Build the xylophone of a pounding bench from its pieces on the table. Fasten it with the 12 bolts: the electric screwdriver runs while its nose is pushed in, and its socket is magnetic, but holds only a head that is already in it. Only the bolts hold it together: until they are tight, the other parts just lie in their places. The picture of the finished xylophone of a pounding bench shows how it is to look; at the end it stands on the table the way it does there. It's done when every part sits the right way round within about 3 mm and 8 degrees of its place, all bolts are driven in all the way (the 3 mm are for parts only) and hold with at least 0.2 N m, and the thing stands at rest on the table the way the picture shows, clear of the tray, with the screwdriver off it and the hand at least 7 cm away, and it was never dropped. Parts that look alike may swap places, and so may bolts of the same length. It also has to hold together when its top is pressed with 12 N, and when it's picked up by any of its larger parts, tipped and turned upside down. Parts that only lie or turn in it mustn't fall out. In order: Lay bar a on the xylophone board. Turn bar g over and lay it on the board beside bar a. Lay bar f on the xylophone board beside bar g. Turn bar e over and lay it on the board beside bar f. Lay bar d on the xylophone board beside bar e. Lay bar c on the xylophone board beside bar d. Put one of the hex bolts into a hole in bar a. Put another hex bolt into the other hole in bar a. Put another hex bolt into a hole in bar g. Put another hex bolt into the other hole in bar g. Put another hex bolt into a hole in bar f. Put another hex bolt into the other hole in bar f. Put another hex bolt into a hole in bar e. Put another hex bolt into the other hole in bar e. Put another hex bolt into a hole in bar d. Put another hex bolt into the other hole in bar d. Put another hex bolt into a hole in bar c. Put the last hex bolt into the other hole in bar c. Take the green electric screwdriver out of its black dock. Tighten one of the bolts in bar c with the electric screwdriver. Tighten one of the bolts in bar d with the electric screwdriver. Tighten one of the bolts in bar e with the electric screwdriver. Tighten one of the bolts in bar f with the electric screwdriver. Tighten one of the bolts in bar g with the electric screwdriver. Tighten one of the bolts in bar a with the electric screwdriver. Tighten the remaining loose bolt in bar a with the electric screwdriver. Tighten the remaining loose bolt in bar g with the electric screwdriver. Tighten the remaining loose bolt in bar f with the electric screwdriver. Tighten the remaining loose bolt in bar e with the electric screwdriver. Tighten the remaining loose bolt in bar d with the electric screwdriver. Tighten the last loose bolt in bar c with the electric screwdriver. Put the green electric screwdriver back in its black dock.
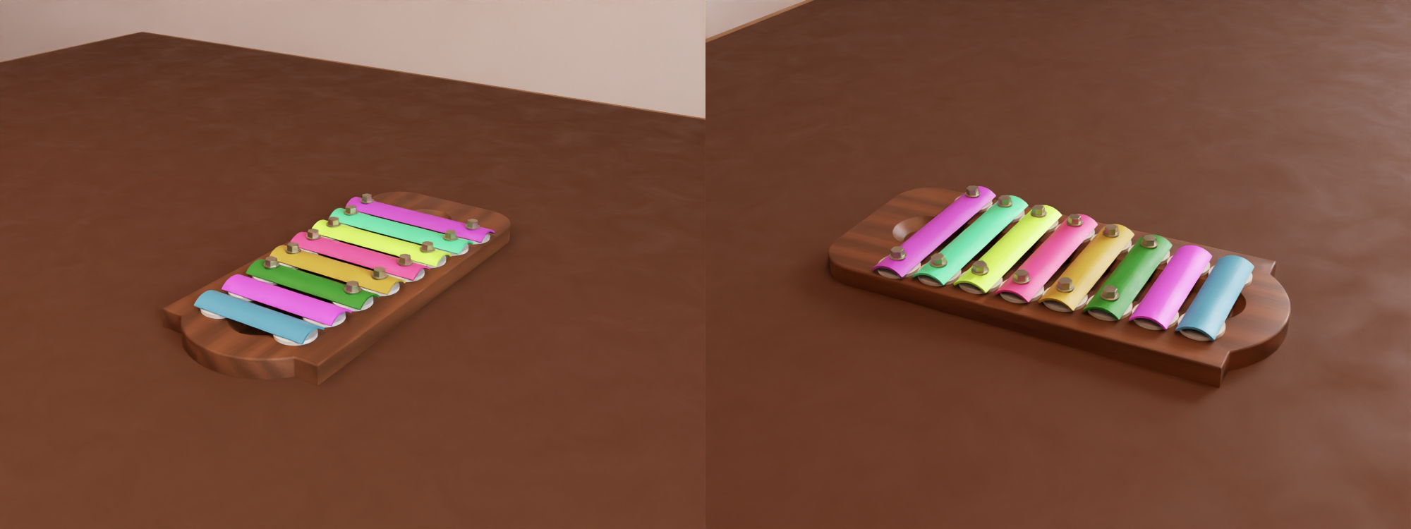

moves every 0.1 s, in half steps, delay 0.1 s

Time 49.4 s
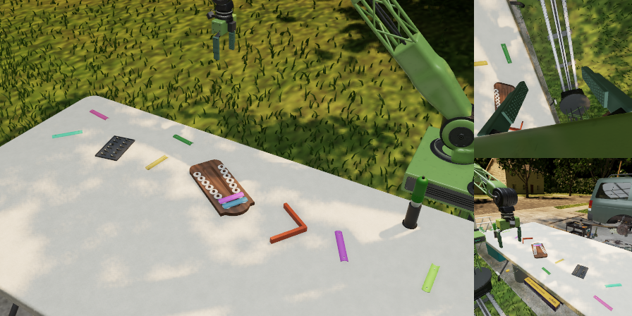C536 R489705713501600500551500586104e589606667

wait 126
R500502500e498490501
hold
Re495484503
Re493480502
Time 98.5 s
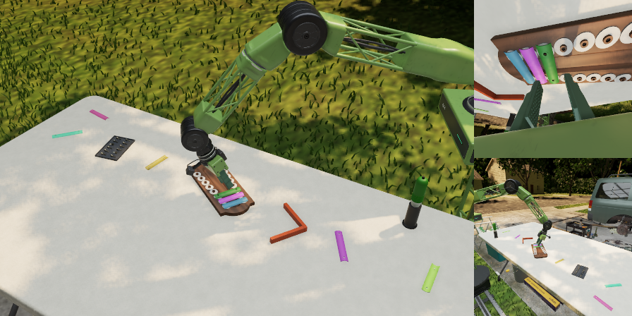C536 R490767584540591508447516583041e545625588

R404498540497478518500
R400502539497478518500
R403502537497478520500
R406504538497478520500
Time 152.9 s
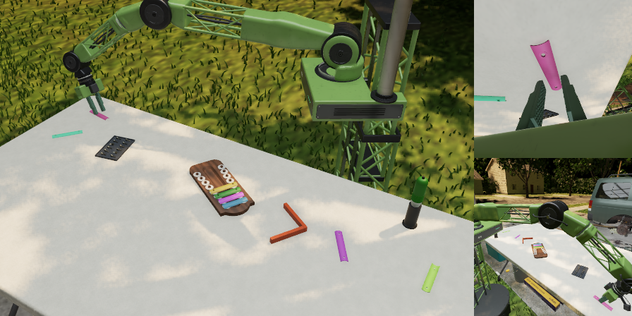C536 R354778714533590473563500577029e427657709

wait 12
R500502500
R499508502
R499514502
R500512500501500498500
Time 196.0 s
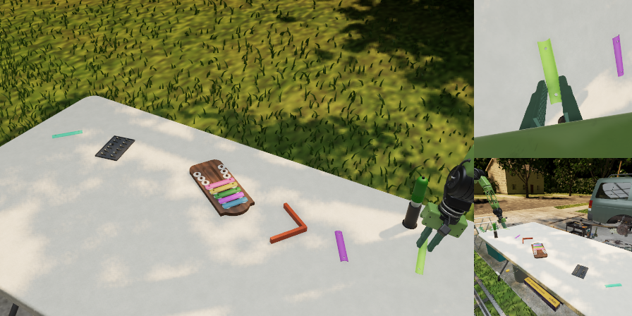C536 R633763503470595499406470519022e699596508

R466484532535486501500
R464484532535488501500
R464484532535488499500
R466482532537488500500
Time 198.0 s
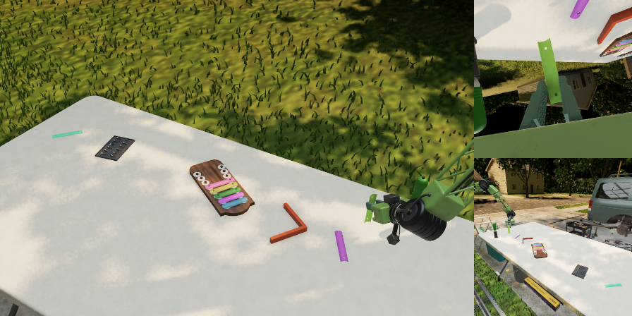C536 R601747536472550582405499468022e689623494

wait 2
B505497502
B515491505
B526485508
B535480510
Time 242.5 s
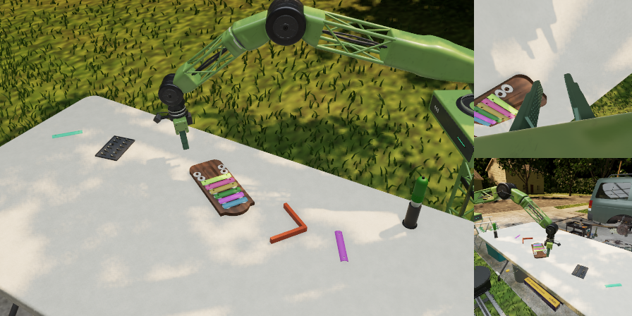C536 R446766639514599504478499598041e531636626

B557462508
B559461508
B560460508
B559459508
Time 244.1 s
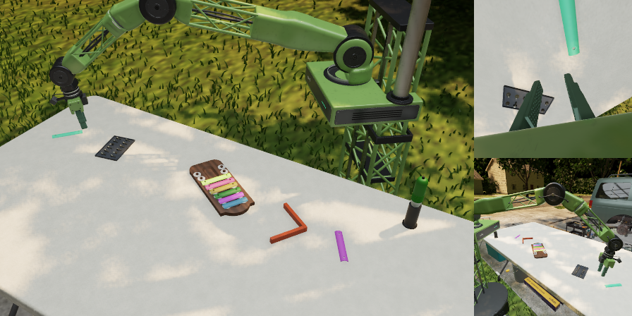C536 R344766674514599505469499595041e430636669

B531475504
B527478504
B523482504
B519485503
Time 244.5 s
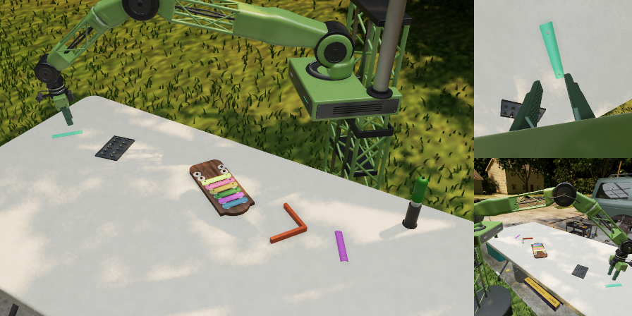C536 R331766678514599505468499595041e419636673

B515488502
B510491501
B506495501
hold
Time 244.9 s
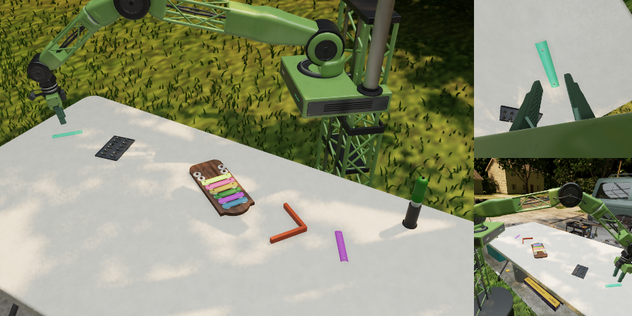C536 R324766680514599505468499595041e410636677

hold
hold
hold
hold
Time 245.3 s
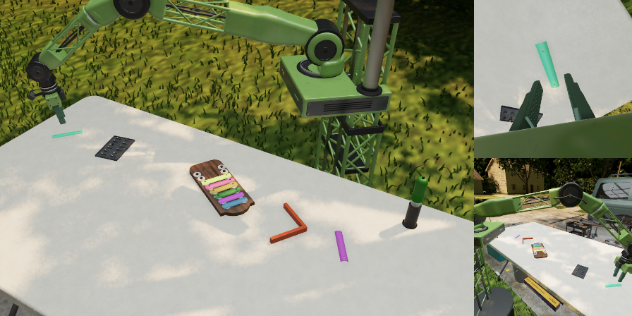C536 R324766680514599505468499595041e410635676

hold
hold
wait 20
R502504499501500496500
R507510498503500490500
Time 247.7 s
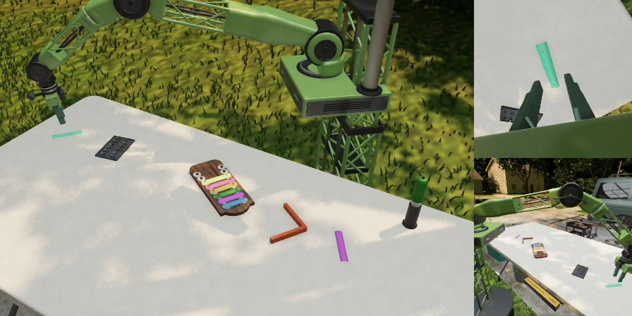C536 R324766680514599505468499595041e410636676

R511520497506500485500
R515524498508498477500
R517526498509498474489
R515528500509500475500
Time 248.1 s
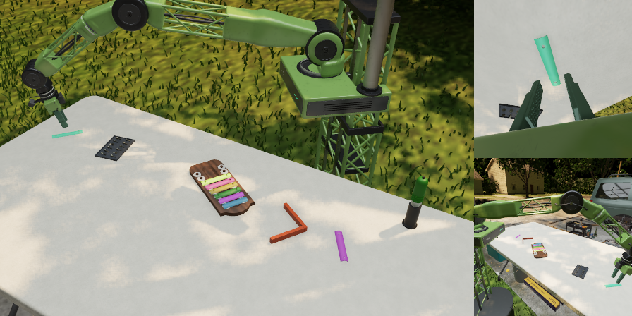C536 R327770679527596510467499594041e408645674

R511524499508500479500
R506524500506500485500
R504522499
R504516501501500498500
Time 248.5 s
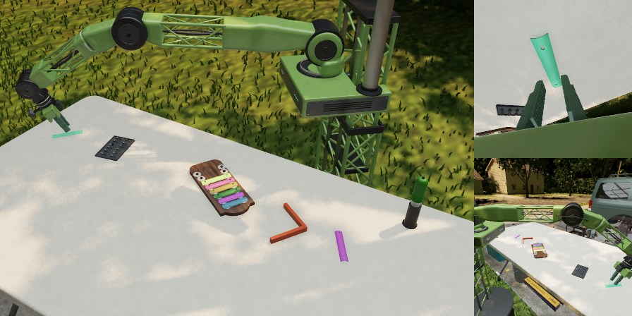C536 R329776679540591515467499594030e406663672

R502512501
R500510500
R502506501
hold
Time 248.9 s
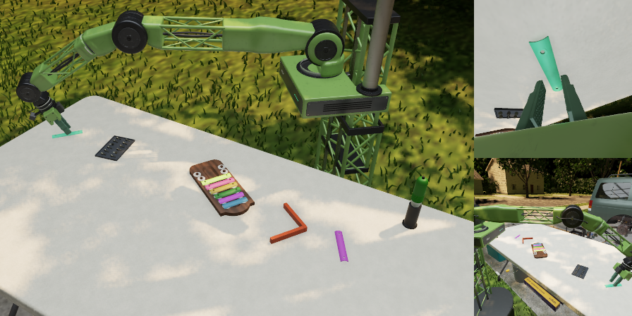C536 R330778679540590515467499594030e406665672

R500502500
hold
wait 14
R500508500
R500514500
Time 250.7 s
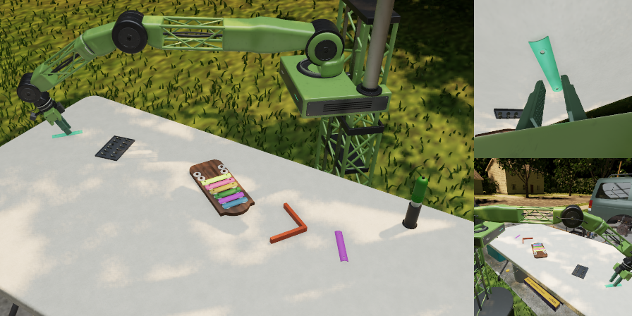C536 R330778679540590515467499594030e406665672

R500514500
R499510502
R499508502
R500506500
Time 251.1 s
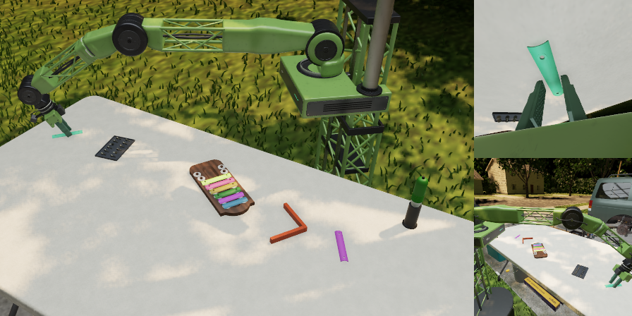C536 R330781680540590515467499594029e406668672

R500506500
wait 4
R500506500500498500500
hold
R500506500500500500490
R500506500500500500490
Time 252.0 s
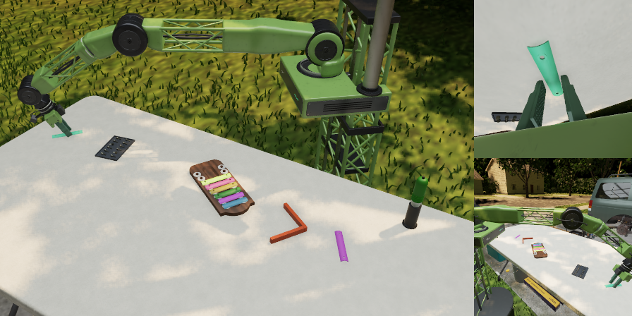C536 R330781680540590515466499594028e406668672

R500506500500500500490
hold
hold
R500504500500500500493
hold
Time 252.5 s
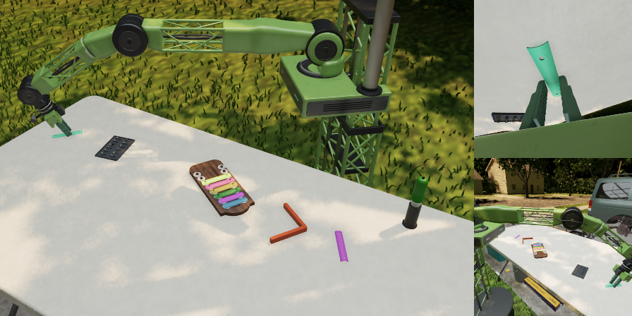C536 R330781680540590515466499594023e406668672

hold
hold
R500504500500500500504
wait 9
R500490500
R499472498
R501444496498500499500
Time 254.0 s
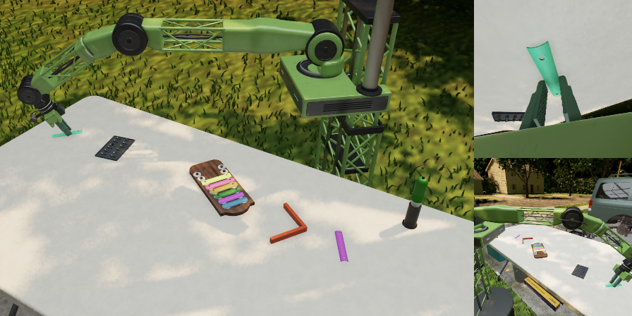C536 R329778680540590515466499594022e406666672

R506424493
R530428488496498499500
R562448478497498497500
R582468473497498497500
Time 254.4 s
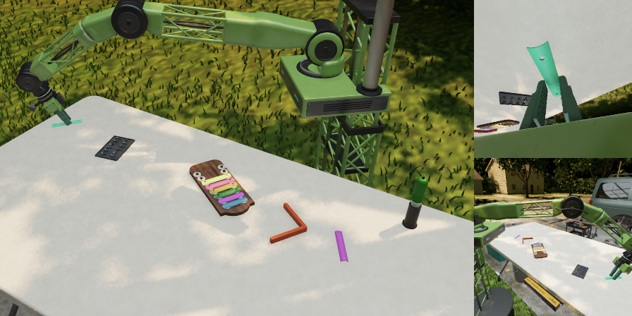C536 R337764677541590514465502594022e409645671

R590484469497498497500
R592494469495498496500
R590498467
R593496465497500497500
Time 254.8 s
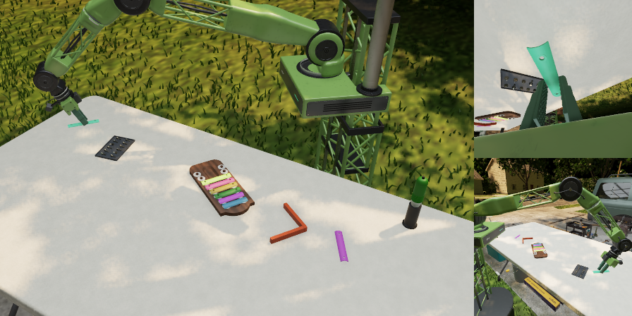C536 R357762670542590512464505593022e414624667

R596496462495498496500
R595498464
R595498464496500499500
R596498467495498496500
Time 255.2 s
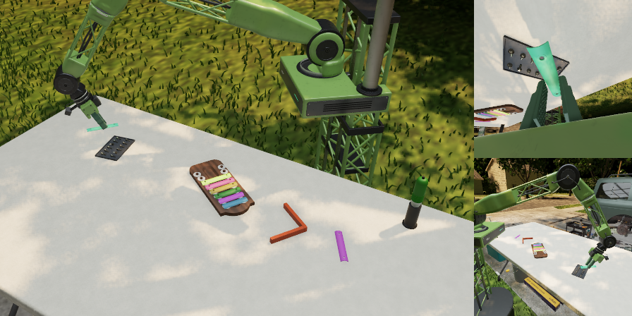C536 R375762662542590510463507593022e418614663

R596498468495498496500
R596498468
R594494466497498497500
R595496464495498496500
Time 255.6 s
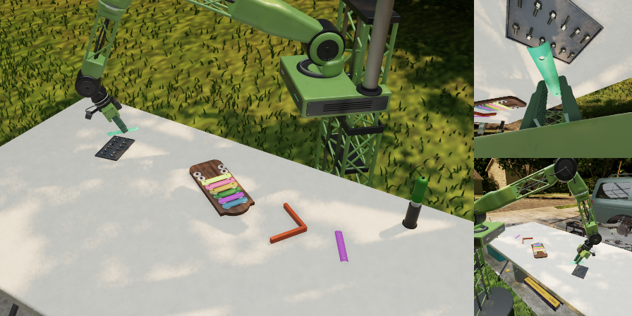C536 R399761654543590507462511592022e424601656

R594498466495498496500
R596498467
R596496462496498499500
R595496464494498498500
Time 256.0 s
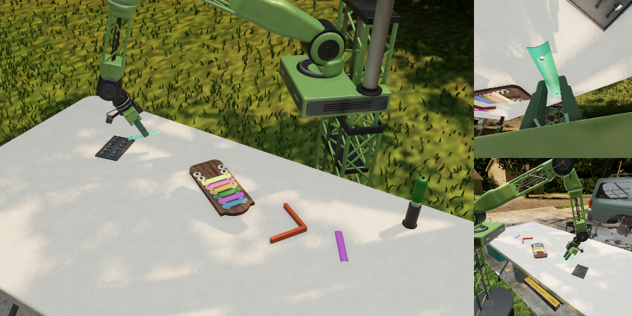C536 R420761646544590505460514591022e429594649

R593498465495498496500
R586500468
R574498473497500497500
R560496479
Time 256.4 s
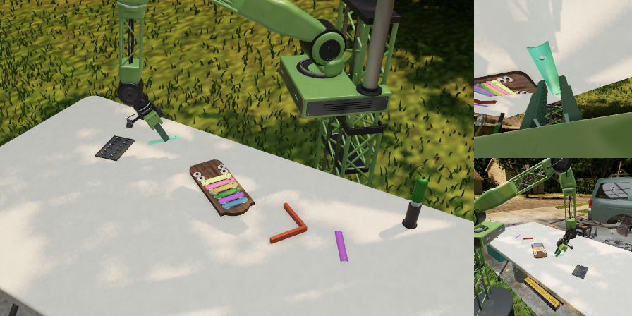C536 R439761638545589503460517590022e433590641

R544498483
R528498487498498499500
hold
hold
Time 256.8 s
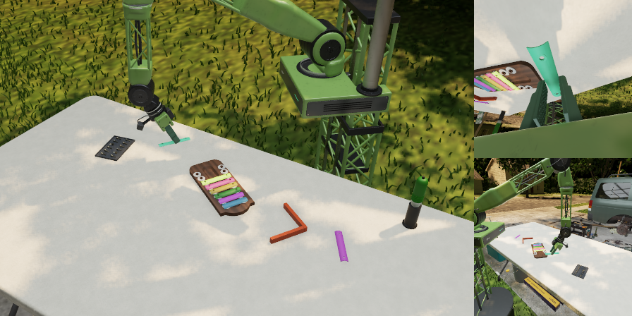C536 R446760636546589503459518589022e434589638

hold
hold
R501500502 B498501500
B491507502
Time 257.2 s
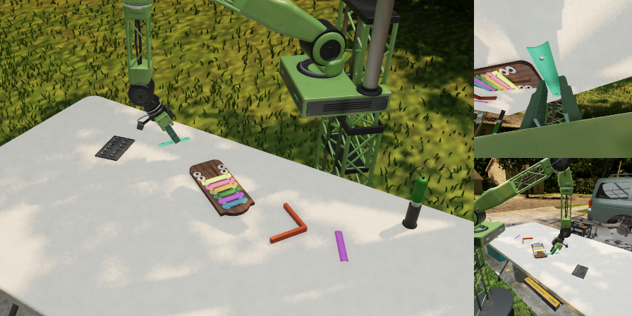C536 R446760636546589502459519589022e435589638

B481516504
B470525507
B462532509
B458536509
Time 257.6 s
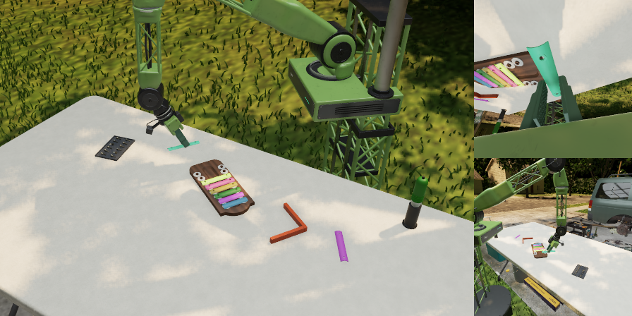C536 R461760625546589503458519589022e449589627

B459535509
R500500500 B464531508
B472525506
B482516504
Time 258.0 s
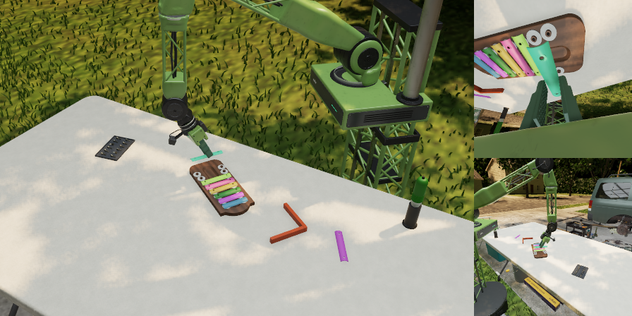C536 R481760611545589505455518588022e469589613

hold
hold
hold
hold
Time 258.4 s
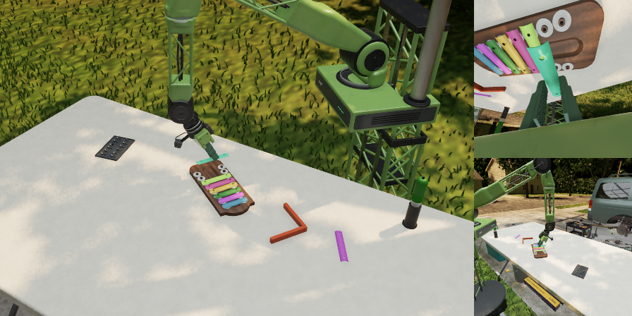C536 R482761610546589505455519587022e471589611

hold
hold
hold
hold
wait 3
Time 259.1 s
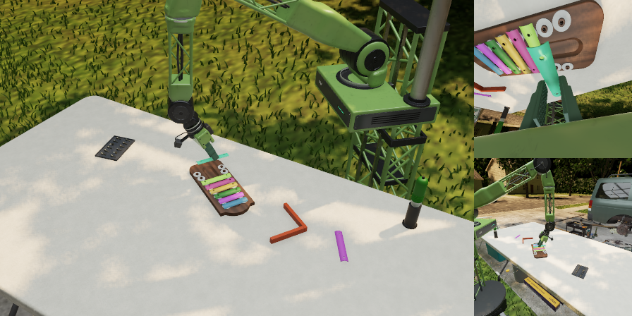C536 R482760609546589505455519587022e471589611

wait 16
R500506500
R500522500
R501536498
R501542496
R500540494
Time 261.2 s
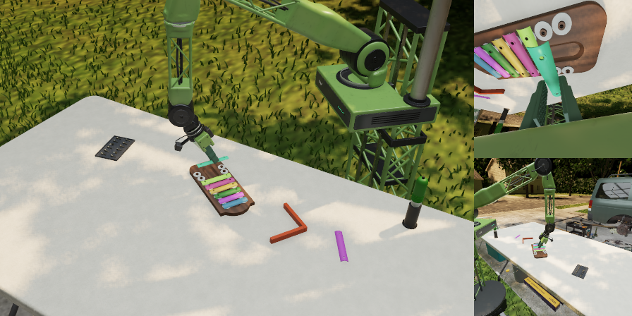C536 R483766609546589505455519587022e467595610

R498532493500498500500
R497522495
R501514498500500500500
R502510499
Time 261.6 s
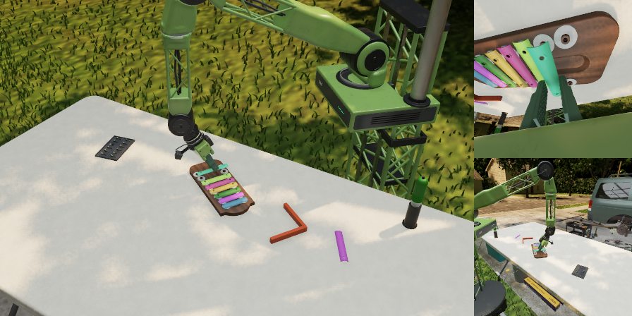C536 R482772608546589505454519587022e465600608

R500506500
R500504500
hold
R498502499
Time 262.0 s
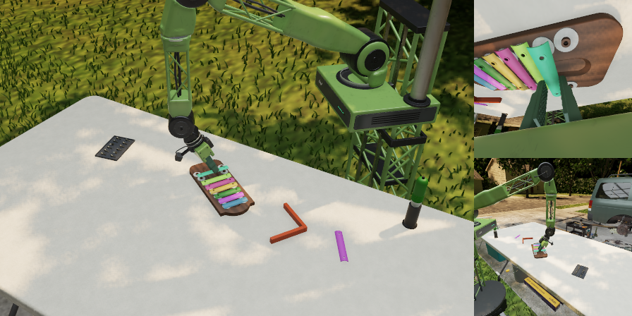C536 R482774608546589505455519587022e465601608

hold
R500500500
hold
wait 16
R500504500
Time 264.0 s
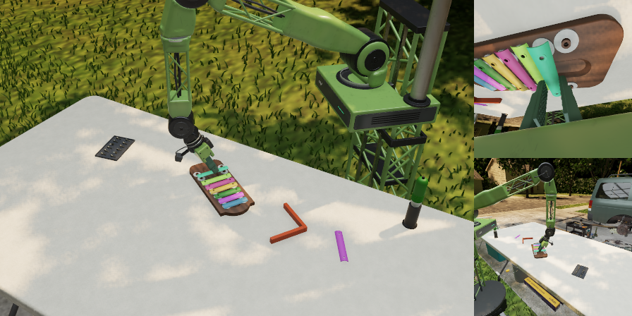C536 R482774608546589505455519587022e465601608

R500510500
R500512500
R500508500
R500504500
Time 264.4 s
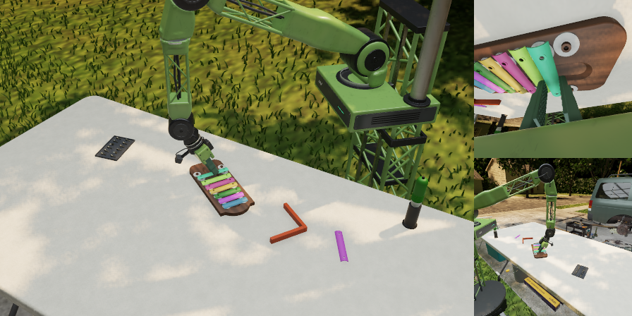C536 R482776608546589505455519587022e464603607

hold
R500502500
hold
hold
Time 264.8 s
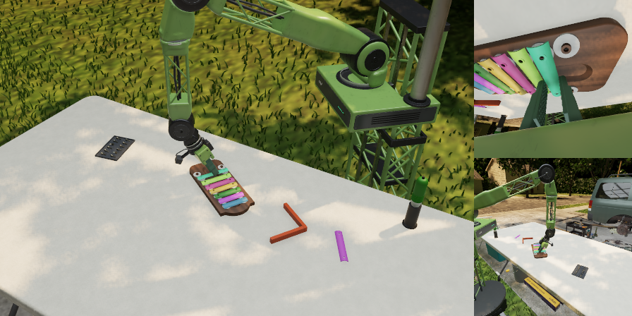C536 R482776608546589505455519587022e464604607

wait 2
R500500500500500500515
R500500500499500502505
hold
R502500501500500500500
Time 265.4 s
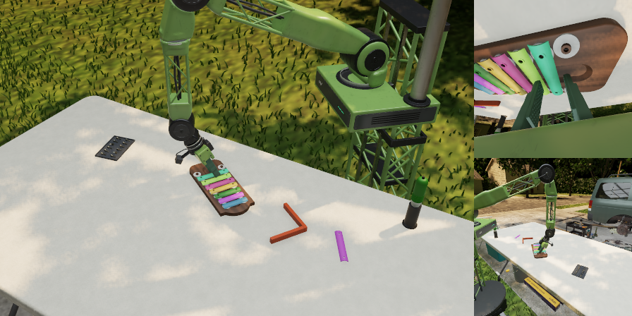C536 R482776608545589505454518587032e464604607

hold
R500500500
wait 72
R500490500500502500500
R500478500502506501500
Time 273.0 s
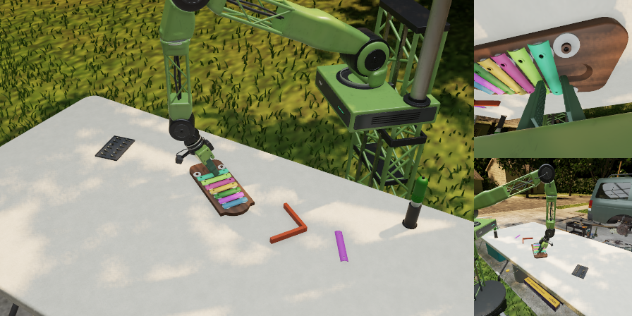C536 R482776608546589505455518587028e464603608

R500476500504514501500
R501482498504524501513
R500484500506532502500
R499482502505534504500
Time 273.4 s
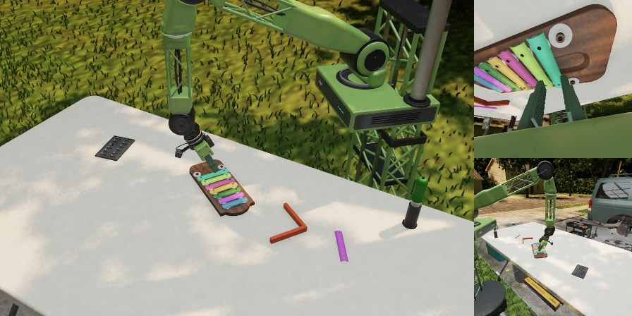C536 R483771608545589500470515594041e465598610

R501484498505536504500
R500486492508536502500
R499490487508536502500
R500492485505536504500
